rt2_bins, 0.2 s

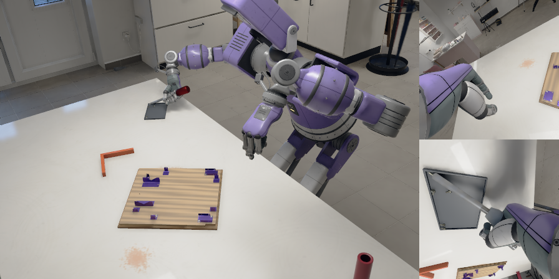R 323 -512 65, 76 63 -17, -40 24 -89, 0, tips 35 64 102, 21 40 65, 5 40 64, -10 38 58. L 471 331 319, 0 0 -100, -97 -25 0, 5, tips 15 -32 124, 15 -62 125, 7 -44 74, -10 -41 66. Base. Camera 1051 1084 983, -42 -72 -55, -84 54 -6

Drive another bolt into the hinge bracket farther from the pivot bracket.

0 129 127 127 129 128 128 255 128 128 128 128 128 128 128 128 128 128 128 128 128 128 128 128 128 128 241 128 128 128 128 128 128 128 128 128 128 128 128 128 128 128
